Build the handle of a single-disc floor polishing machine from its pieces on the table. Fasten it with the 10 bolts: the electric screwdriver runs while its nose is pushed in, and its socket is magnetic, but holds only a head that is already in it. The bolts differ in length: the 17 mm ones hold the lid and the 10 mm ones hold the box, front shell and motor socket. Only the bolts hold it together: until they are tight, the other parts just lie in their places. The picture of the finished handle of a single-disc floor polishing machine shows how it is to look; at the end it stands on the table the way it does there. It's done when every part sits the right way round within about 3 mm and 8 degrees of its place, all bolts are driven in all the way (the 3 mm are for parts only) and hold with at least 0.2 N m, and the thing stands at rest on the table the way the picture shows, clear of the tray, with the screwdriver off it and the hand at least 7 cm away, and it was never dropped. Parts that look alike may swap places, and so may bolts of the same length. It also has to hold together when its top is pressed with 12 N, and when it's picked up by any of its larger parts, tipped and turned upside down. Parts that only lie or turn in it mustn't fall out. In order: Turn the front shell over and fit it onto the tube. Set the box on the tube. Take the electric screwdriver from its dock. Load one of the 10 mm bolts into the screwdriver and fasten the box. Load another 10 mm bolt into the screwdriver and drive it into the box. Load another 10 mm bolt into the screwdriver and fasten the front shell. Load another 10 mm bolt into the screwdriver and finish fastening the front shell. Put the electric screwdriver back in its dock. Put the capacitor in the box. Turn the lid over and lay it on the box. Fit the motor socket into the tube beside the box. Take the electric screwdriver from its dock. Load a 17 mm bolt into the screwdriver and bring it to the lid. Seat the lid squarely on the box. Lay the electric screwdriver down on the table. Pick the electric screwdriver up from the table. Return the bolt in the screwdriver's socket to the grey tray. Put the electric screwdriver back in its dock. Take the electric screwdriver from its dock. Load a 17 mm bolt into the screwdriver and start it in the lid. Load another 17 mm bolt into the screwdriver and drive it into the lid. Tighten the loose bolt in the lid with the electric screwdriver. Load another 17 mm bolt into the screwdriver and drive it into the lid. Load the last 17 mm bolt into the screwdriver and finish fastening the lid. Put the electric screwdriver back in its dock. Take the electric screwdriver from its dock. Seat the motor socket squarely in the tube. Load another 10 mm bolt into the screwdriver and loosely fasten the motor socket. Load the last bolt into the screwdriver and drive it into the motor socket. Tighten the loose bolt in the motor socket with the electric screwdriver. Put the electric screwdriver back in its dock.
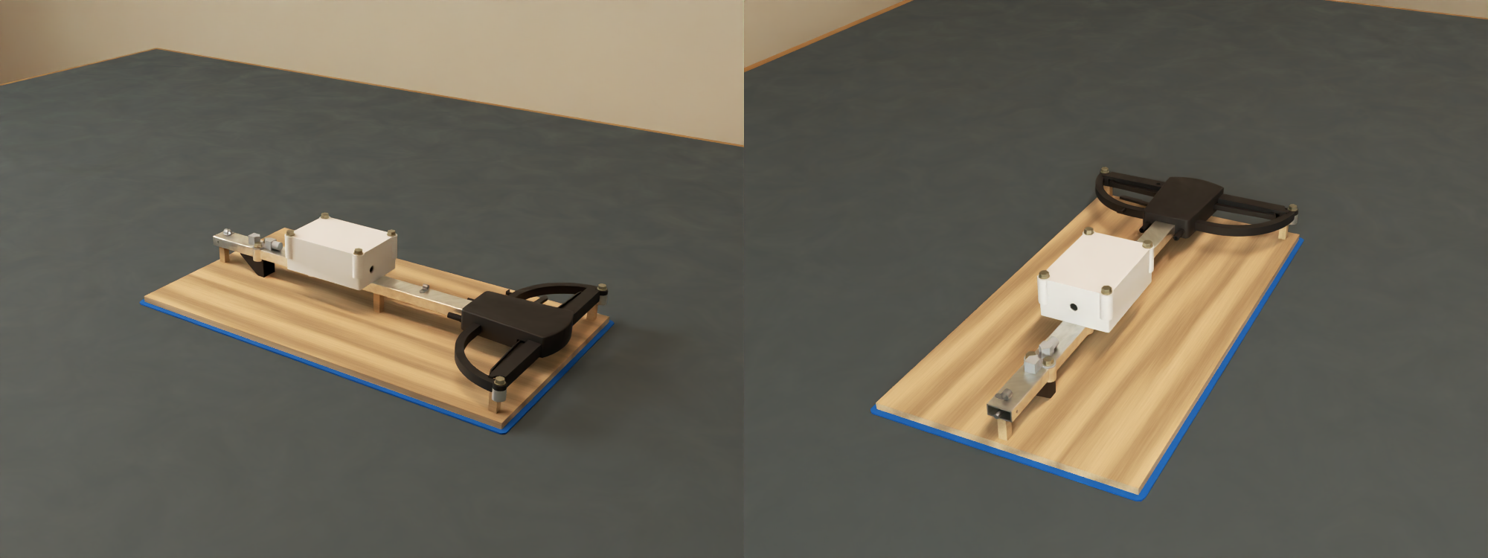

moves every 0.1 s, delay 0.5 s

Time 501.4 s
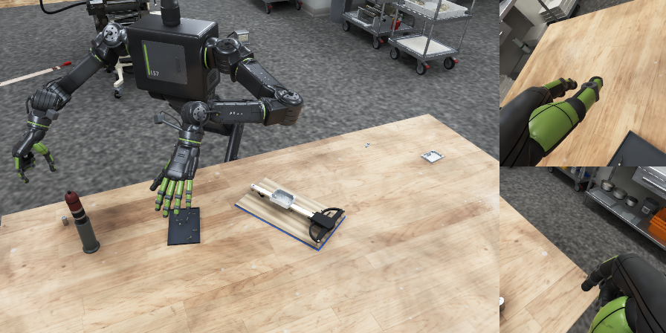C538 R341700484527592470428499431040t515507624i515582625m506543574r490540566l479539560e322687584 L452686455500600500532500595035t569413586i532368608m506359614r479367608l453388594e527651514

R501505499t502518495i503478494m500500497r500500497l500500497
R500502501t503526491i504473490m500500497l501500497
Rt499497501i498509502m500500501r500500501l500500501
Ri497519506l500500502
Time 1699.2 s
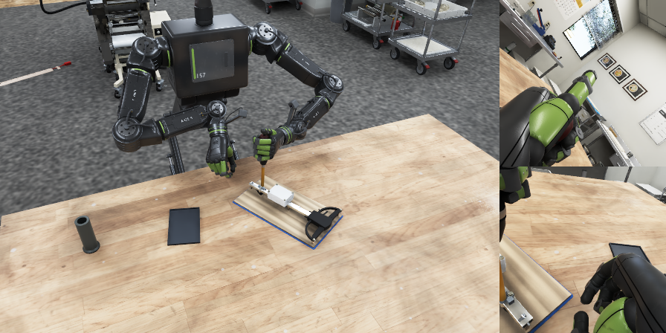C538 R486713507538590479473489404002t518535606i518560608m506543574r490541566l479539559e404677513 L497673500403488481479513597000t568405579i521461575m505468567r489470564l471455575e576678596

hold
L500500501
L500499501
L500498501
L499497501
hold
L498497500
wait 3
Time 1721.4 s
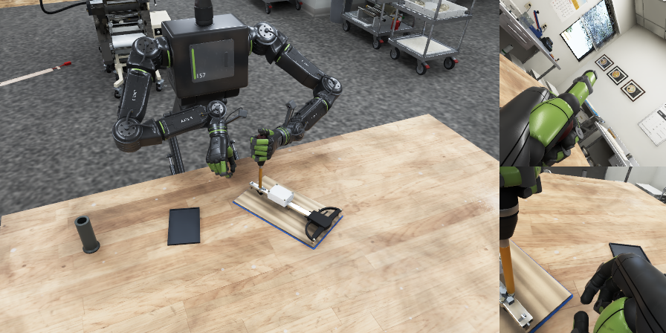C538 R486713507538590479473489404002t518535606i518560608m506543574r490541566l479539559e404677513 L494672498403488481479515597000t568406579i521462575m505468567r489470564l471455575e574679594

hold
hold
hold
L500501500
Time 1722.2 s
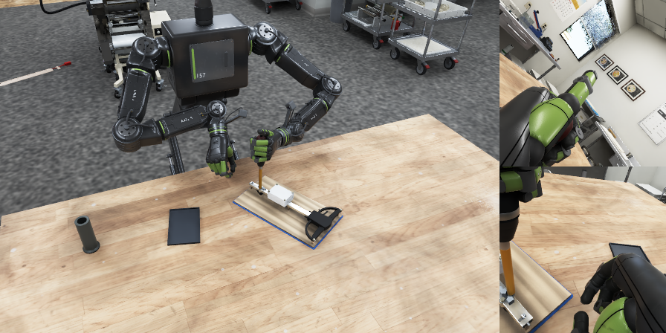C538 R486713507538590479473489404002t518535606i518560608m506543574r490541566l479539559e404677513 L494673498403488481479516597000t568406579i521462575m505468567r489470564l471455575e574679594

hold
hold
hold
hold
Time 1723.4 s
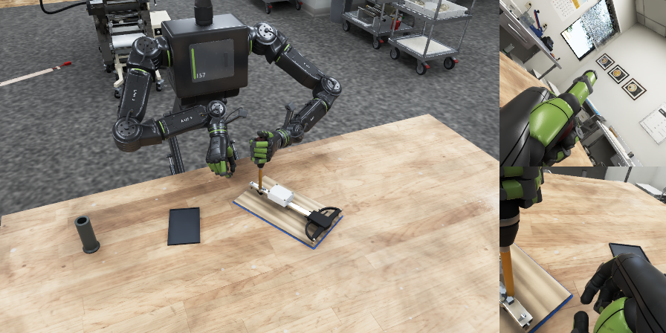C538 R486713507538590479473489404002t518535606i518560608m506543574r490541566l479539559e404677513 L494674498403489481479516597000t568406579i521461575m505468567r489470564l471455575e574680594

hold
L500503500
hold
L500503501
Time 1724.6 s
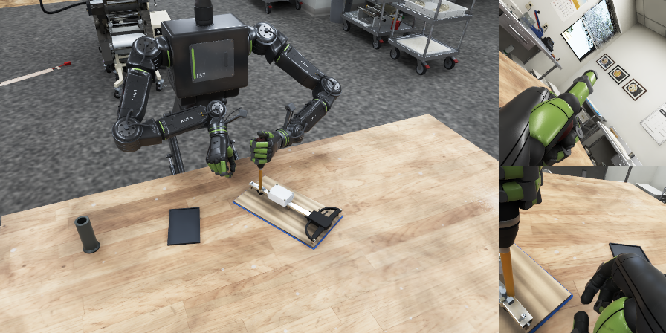C538 R486713507538590479473489404002t518535606i518560608m506543574r490541566l479539559e404677513 L494675498403489480479516596000t568406579i521461576m505468567r489470564l471455575e574680595

hold
L500504501
L500501501
L500489500
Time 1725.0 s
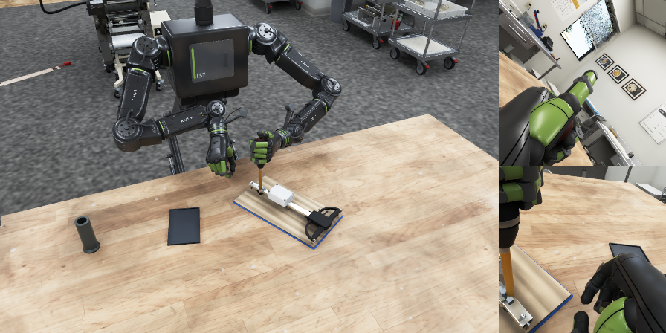C538 R486713507538590479473489404002t518535606i518560608m506543574r490541566l479539559e404677513 L494675498403489481479516597000t568406579i521461576m505468567r489470564l471455575e574680594

L500477500
L500477501r500499496
Lm500498495
hold
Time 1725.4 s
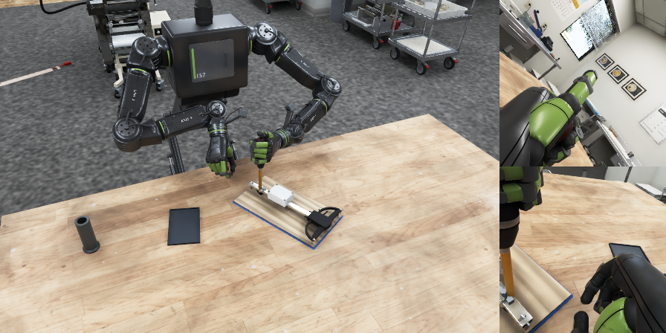C538 R486713507538590479473489404002t518535606i518560608m506543574r490541566l479539559e404677513 L494675498402489481479516597000t568406579i521461576m505468567r489470564l471455575e574680594

hold
hold
hold
hold
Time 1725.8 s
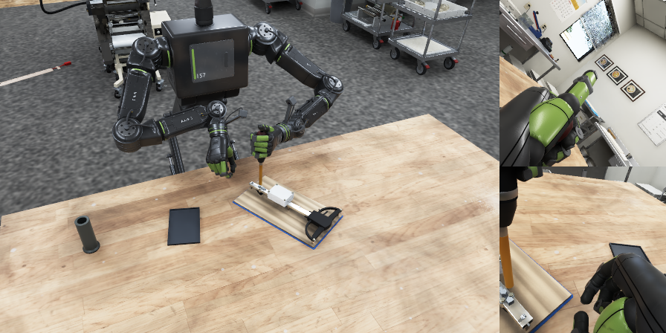C538 R486713507538590479473489404002t518535606i518560608m506543574r490541566l479539559e404677513 L494668498403488481479515597000t568406579i521462575m505469566r489470564l471455575e575678594

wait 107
R497496500 L499495501
R493492498500499501500e494491496 L499489501
R485486490501498504500 L499481501
R478481480502497506500 L499474502
R472476471503497508500 L499470502
R469473465504496510500 L499469501
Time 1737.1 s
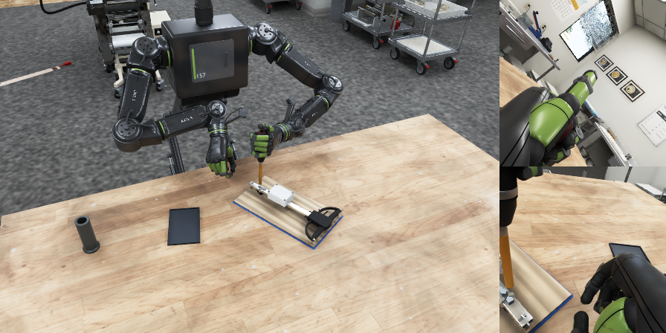C538 R485713507538590479473489404002t518535606i518560608m506543574r490541566l479539559e404677513 L494668498403488481479515597000t568406579i521462575m505469566r489470564l471455575e575678594

R468472462504495511500e467466498 L500474500
R469473462504495510500 L500482501
R470474462505496510500 L500491502
R471475463505496510500 L499496501
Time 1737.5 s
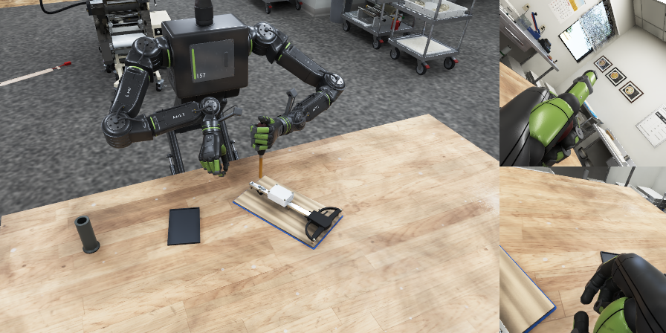C538 R475704497529594483478489403002t518535606i518560608m506543574r490541566l479539559e394669511 L494657498403488481479515597000t568406579i521462575m505469566r489470564l471455575e577674593

R471474463504495510500 L500498501
R471474463504495510500e488478502
R475480469504496508500
R481489477503497506500
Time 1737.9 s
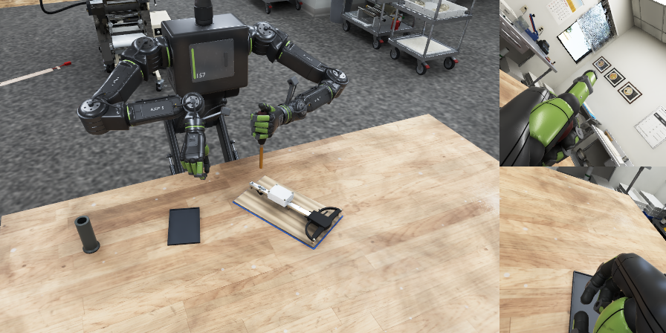C538 R463695483517598491486493401002t518535606i518560608m506543574r490541566l479539559e382656511 L494651498403488481479515597000t568406579i521462575m505469566r489470564l471455575e578670592

R488498487501498504500
R495503495
R498503499
R500501501500500500500
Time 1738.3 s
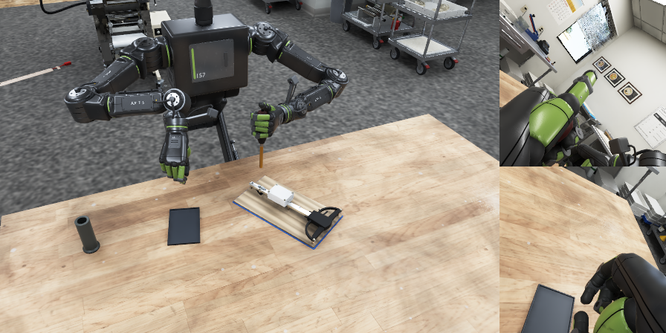C538 R450685466503600499494499400002t518535606i518560608m506543574r490541566l479539559e376647512 L495651498403488481479515597000t568406579i521462575m505469566r489470564l471455575e578670592

hold
hold
hold
hold
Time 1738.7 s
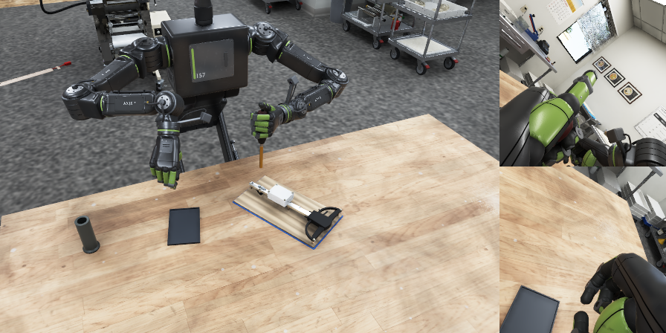C538 R448686463500600499495499400002t518535606i518560608m506543574r490541566l479539559e375647512 L494651498403488481479515597000t568406579i521462575m505469566r489470564l471455575e578670592

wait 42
B500499494
B501496484
B502493471
B503490459
B504487448
B504484439
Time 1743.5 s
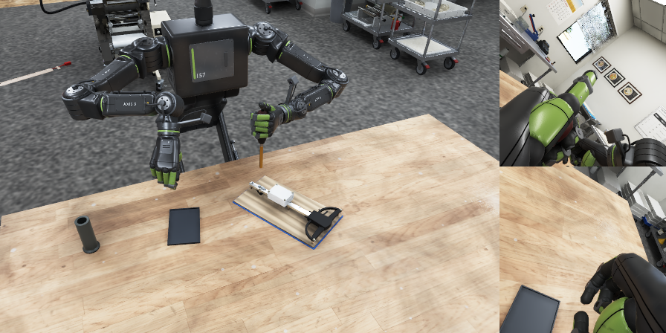C538 R446686464500600500494500400002t518535606i518560608m506543574r490541566l479539559e375647512 L493651498402488482480515597000t568406579i521462575m505469566r489470564l471455575e578670592

B504483432
L498498502 B505482427
B505481423
B505481422
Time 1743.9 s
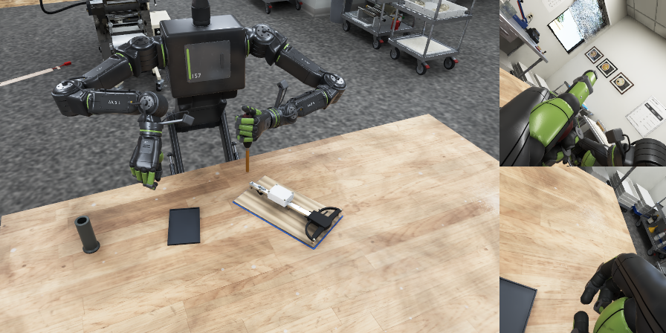C538 R427686463500600499483499401002t518535606i518560608m506543574r490541566l479539559e361647520 L477651492401488492491515598000t568406579i521462575m505469566r489470564l471455575e571670575

B505481423
B504482427
B504483431
B504485439
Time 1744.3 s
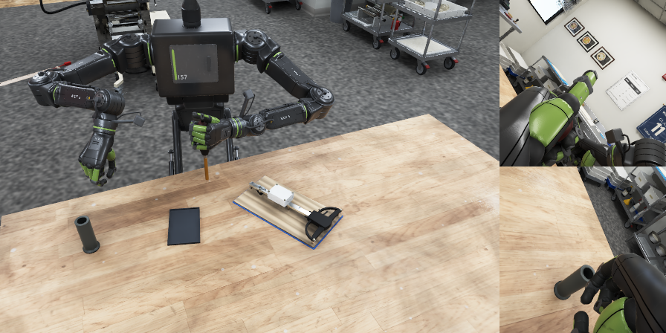C538 R383686470500600500460500408002t518535606i518560608m506543574r490541566l479539559e336647538 L439651485402488517515515598000t568406579i521462575m505469566r489470564l471455575e554670547

B504487448
B503490459
B502493470
B501496483
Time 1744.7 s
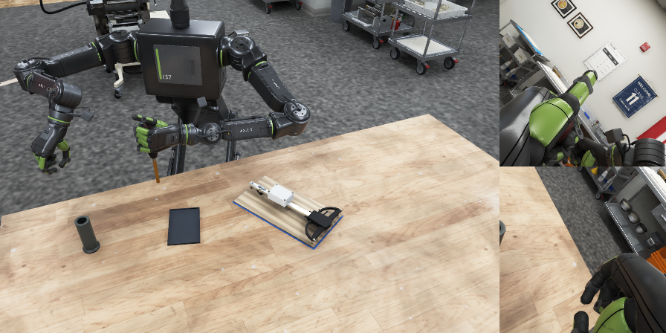C538 R348686485500600499441500419002t518535606i518560608m506543574r490541566l479539559e316647562 L406651488408488537535515592000t568406579i521462575m505469566r489470564l471455575e530670523

hold
hold
hold
hold
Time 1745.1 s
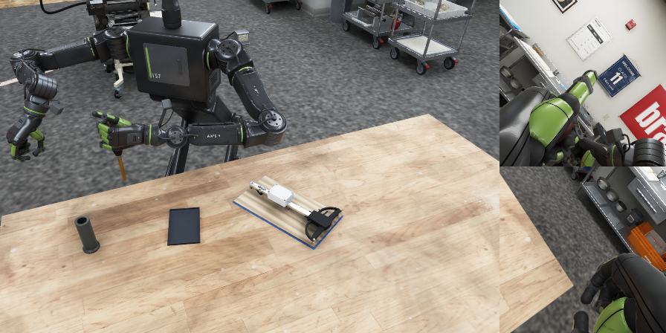C538 R332686494500600499433500426002t518535606i518560608m506543574r490541566l479539559e307647578 L390651492412488547545515588000t568406579i521462575m505469566r489470564l471455575e514670512

hold
hold
hold
hold
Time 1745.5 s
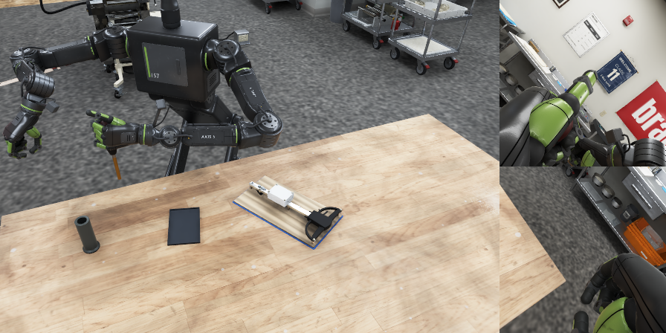C538 R331686495500600499432500426002t518535606i518560608m506543574r490541566l479539559e306647579 L389651492413488548546515588000t568406579i521462575m505469566r489470564l471455575e513670511

hold
hold
hold
hold
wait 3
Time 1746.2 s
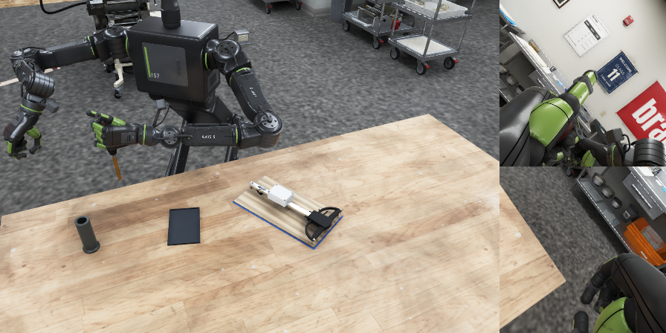C538 R331686495500600499432500426002t518535606i518560608m506543574r490541566l479539559e306647579 L389651492413488548546515588000t568406579i521462575m505469566r489470564l471455575e513670511

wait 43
L499498496500498500500
L496497490500496500500
L491496480499493500500
L487495470499490500500
L484494463500488500500
L482493460500486500500
L482493459500485500500r500499496
L482493459500485499500
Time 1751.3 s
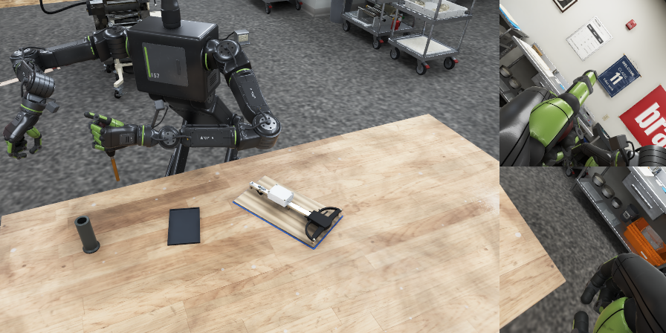C538 R331686495500600499432500426002t518535606i518560608m506543574r490541566l479539559e306647579 L386650485410487541539516591000t568406579i521462575m505469566r489470564l471455575e510673511

L481491459499485499500
L481490460499485500500
L483494465500487500500
L486498472500489499500
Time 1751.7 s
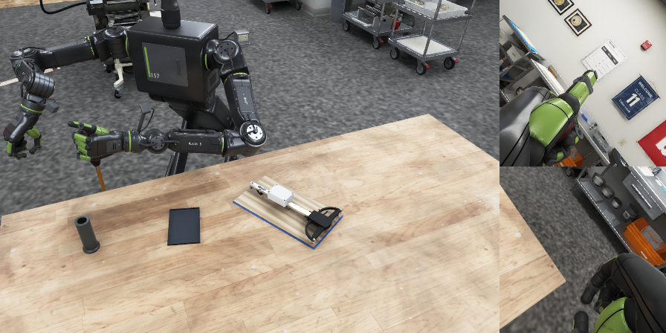C538 R331686495500600499432500426002t518535606i518560608m506543574r490541566l479539559e306647579 L379648469404487525523516596000t568406579i521462575m505469566r489470564l471455575e496680511

L492500482500493499500
L497501491500496500500
L500500496
hold
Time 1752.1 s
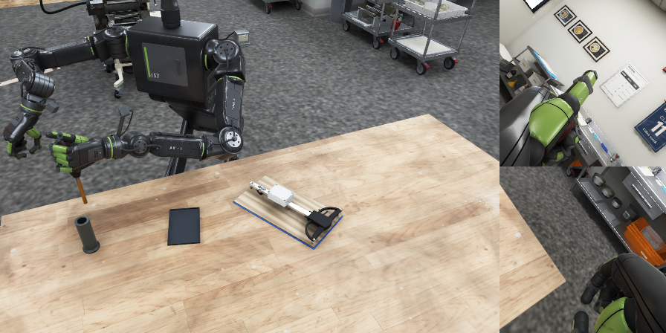C538 R330686495500600499432500426002t518535606i518560608m506543574r490541566l479539559e306647579 L370646450401487504502516599000t568406579i521462575m505469566r489471564l471455575e478684512

hold
hold
hold
hold
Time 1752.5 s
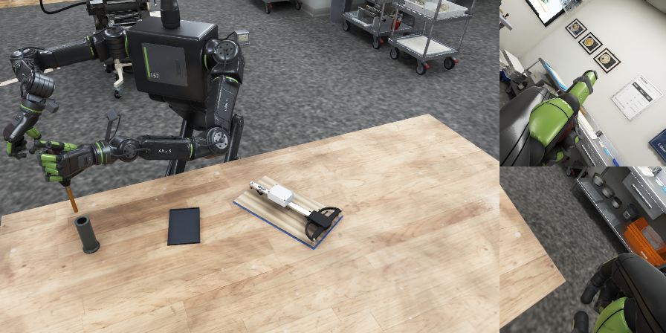C538 R330686495500600499432500426002t518535606i518560608m506543574r490541566l479539559e306647579 L368647445401487499497516599000t568406579i521462575m505469566r489471564l471455575e471684513

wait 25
L502499501
L503501500
L505503500500499499500
L507507499
L507509498500499500500
L506510498
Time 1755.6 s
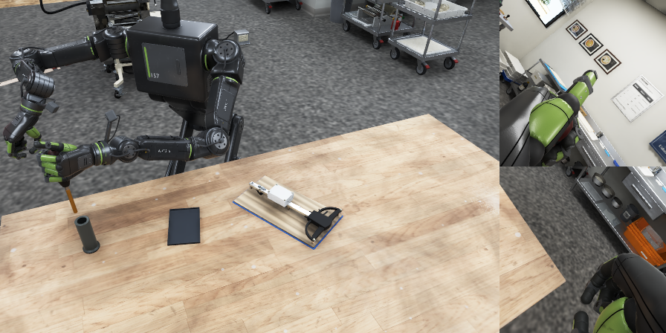C538 R330686495500600499432500426002t518535606i518560608m506543574r490541566l479539559e306647579 L368647445401487499497516599000t568406579i521462575m505469566r489471564l471455575e470685513

L504508500
L503507500
L502507501
L501505501
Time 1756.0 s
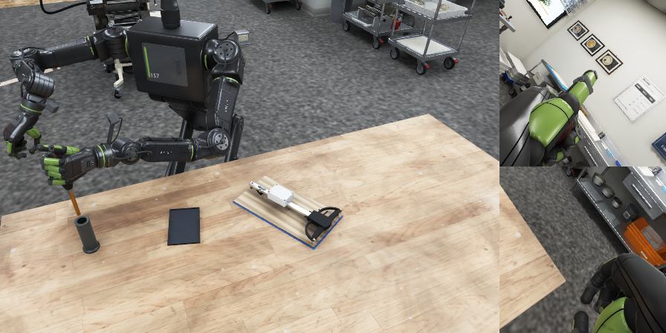C538 R330686496500600499432500426002t518535606i518560608m506543574r490541566l479539559e306647579 L370650444401488498496516599000t568406579i521462575m505469566r489471564l471455575e472686514

L501503501
hold
hold
hold
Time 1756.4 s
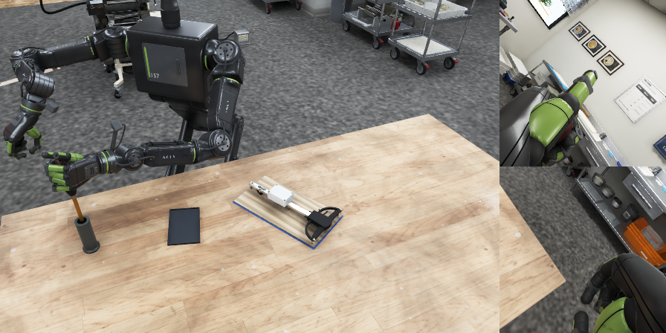C538 R330686495500600499432500426002t518535606i518560608m506543574r490541566l479539559e306647579 L371654444401487498496516599000t568406579i521462575m505469566r489471564l471455575e473688515

hold
hold
L501499501
L501503501
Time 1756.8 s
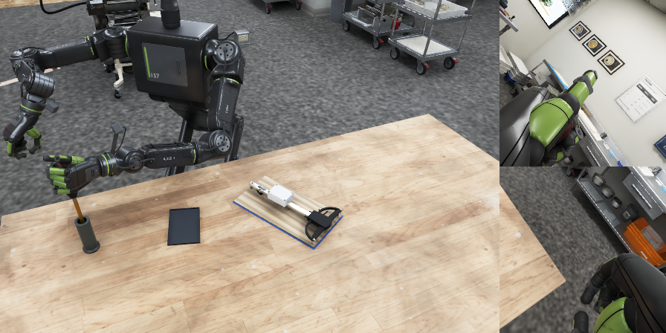C538 R330686495500600499432500426002t518535606i518560608m506543574r490541566l479539559e306647579 L370655444401487498496516599000t568406579i521462575m505469566r489471564l471455575e473688515

L501509501
L500518501
L500526501
L500531501
L501530500
L501527500
L502522501
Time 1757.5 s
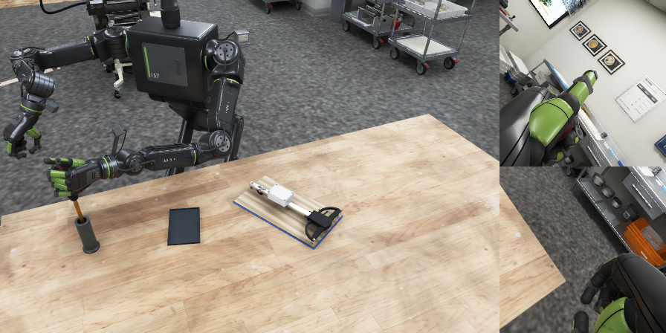C538 R330686495500600499432500426002t518535606i518560608m506543574r490541566l479539559e306647579 L370660444401487498496516599000t568406579i521462575m505469566r489471564l471455575e472689516

L502516501
L502511500
L501506500
L500503501
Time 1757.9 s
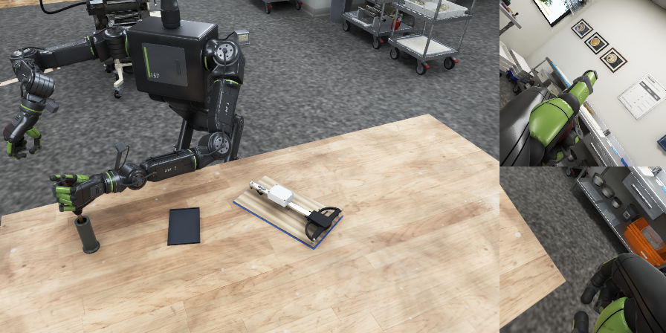C538 R330686495500600499432500426002t518535606i518560608m506543574r490541566l479539559e306647579 L370674444401487498496516599000t568406579i521462575m505469566r489471564l471455575e472692519

hold
L501500501m500498495
hold
Li501500496
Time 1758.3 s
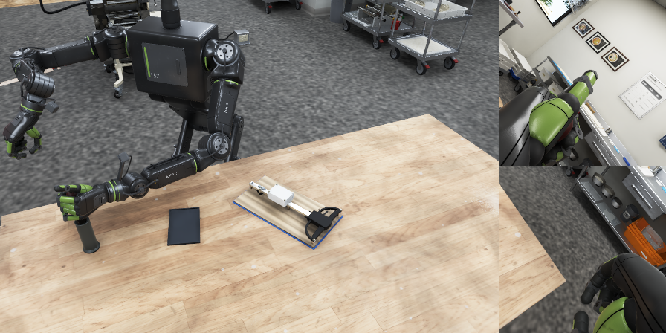C538 R330686495500600499432500426002t518535606i518560608m506543574r490541566l479539559e306647579 L370679444401487498496516599000t568406579i521462575m505469566r489471564l471455575e471693520

Lt498500501m500499495
Li500498498m500497499r500497500
Lt498499500i500493503m500489510r499491509l500498499
Lt497498500i500487507m500481518r499482517l500497496
Li501485507m500479517r499481516l499497496
Li501488503m500483510r499483509l500498496
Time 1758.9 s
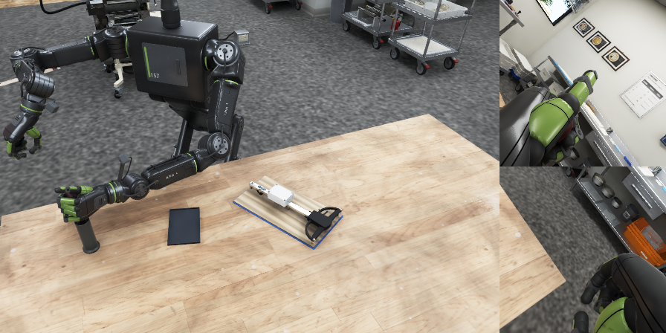C538 R330686495500600499432500426002t518535606i518560608m506543574r490541566l479539559e306647579 L370680444401488498496516599000t568406580i522462575m505469566r489471564l471455575e471693520

Li501492500m500490505r500490503l500498496
Lt499500500i500484512m500485515r500486514l499489509
Li500484513m500489514r500490513l499490508
Lt499500500i500483510m500492509r500493509l501490509
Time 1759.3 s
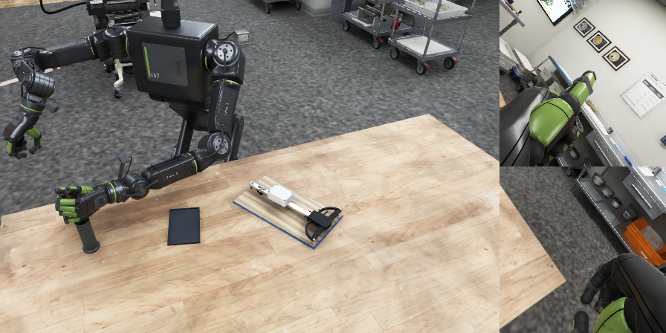C538 R330686496500600499432500426002t518535606i518560608m506543574r490541566l479539559e306647579 L370680443401488497495516599000t566405580i522450583m505452583r488455580l471452575e471693520

Li500496504m500494505r499495505l501497504
Li500503502l500500502
Li500503502m500495504r499495504l500500501
Li501492505m500488506r499489506l499493504
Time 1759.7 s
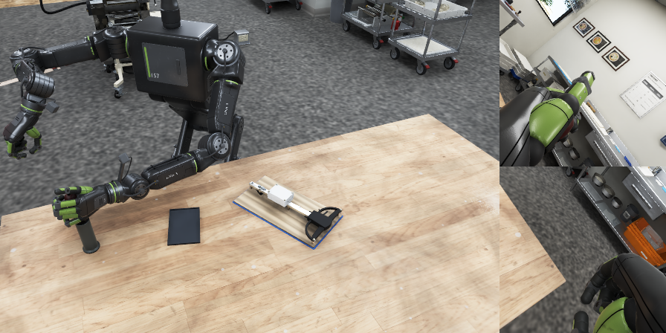C538 R331686496500600499432500426002t518535606i518560608m506543574r490541566l479539559e306647579 L370680444401488498496516599000t564404580i522430596m505434600r488438595l469442583e471693520

Lm500488506r499489505l499492504
Li501492504m500490505r500491505l499493504
hold
Li500499501r500498501
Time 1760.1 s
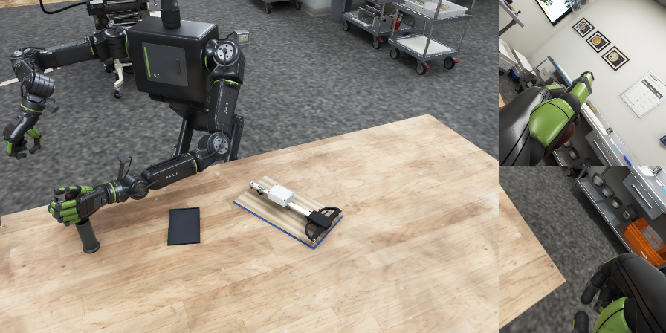C538 R330686495500600499432500426002t518535606i518560608m506543574r490541566l479539559e306647579 L370680444401488498496516599000t564404580i522430599m505429604r487434599l469440586e471693520

hold
hold
hold
hold
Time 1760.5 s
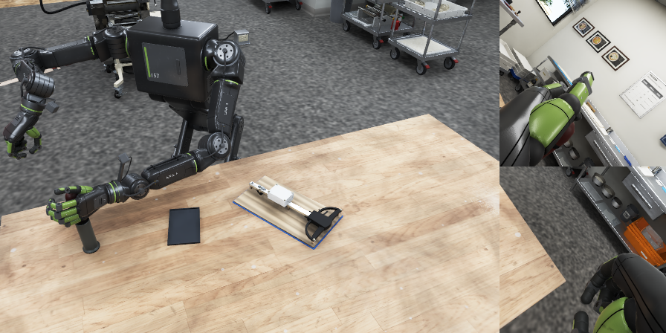C538 R330686496500600499432500426002t518535606i518560608m506543574r490541566l479539559e306647579 L370680444401488498496516599000t564404580i523420605m505416611r487422606l468431591e471693520

Lt501500500i500497502
Lt502502501i502481508m500490506r500496503
Lt503504504i506457504m500464508r498478509l498491505
Lt505506504i509448492m501443498r494452504l492470507
Lt503506505i508459483m501444482r492444490l486457499
Li505480485m501466478r493457479l486461489
Li502491490l491477485
Lt500501501i501497496m500496495r498493491
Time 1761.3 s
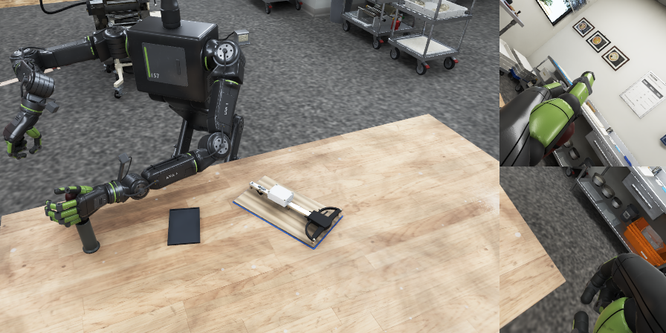C538 R330686496500600499432500426002t518535606i518560608m506543574r490541566l479539559e306647579 L370680444401488498496516599000t566406581i526397614m505401619r486414611l468429593e471693520

Ll499496495
hold
Ll499497496
Lr500498497
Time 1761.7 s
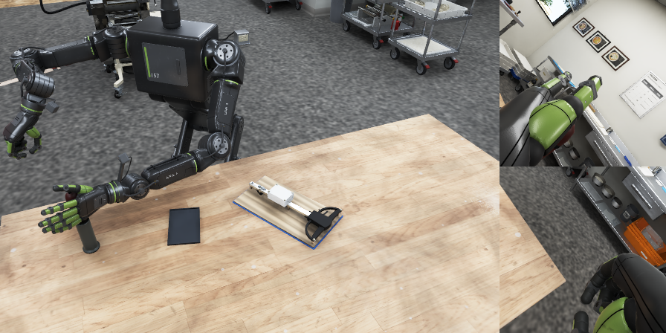C538 R330686495500600499432500426002t518535606i518560608m506543574r490541566l479539559e306647579 L370680444401488498496516599045t569412586i534357597m506346602r478354596l452380587e471693520

hold
hold
hold
hold
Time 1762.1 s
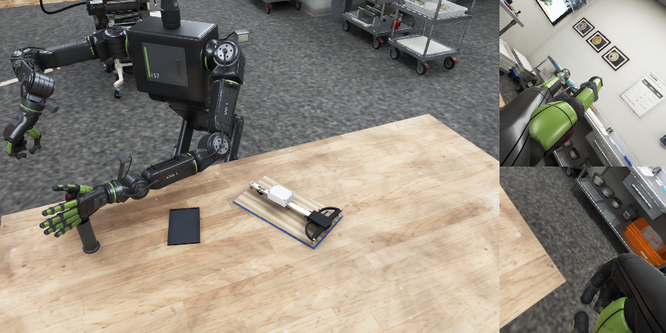C538 R330686496500600499432500426002t518535606i518560608m506543574r490541566l479539559e306647579 L370680444401488498496516599049t569412587i534354593m506343598r477355597l451376582e471693520

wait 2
L503499500i498510511m500511512r501508508l502508509
L507499498i498511512m500512513r501509509l502509510
L514499494i499510510m500511511r501507506l502508508
L522499490r500498497
L527499488r500497497
L528498487
L525498489r500497497e515495495
L518499492
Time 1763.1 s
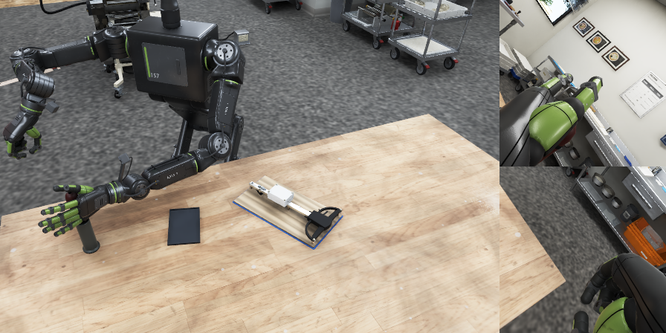C538 R330686496500600499432500426002t518535606i518560608m506543574r490541566l479539559e306647579 L372680443401488498496516599039t569412587i533363604m506353609r479365608l453384591e474693519

L511500496r499497497
Lr499497497
Lr499493492l500501501
Lt499499500i499501501m500502501r499494493l501502502
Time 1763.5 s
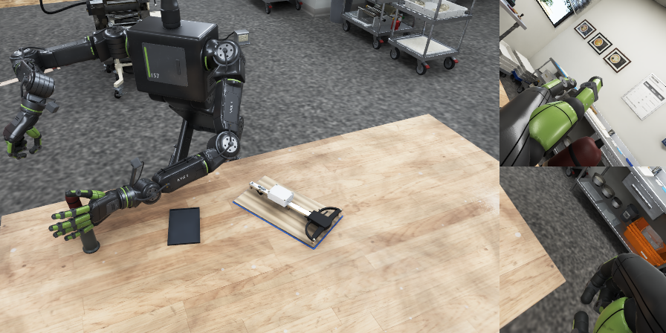C538 R331686495500600499432500426002t518535606i518560608m506543574r490541566l479539559e306647579 L383680437401488498496516599036t569412587i533366606m506356612r479366609l453386592e482690516

Lt496497499i499502502m500503502r500496495l501502502
Li499503502m500504503r500498498l501502502
Lm500505504r500498497l500502502
Lt503502501i501498498m500497498r500502501l499498498
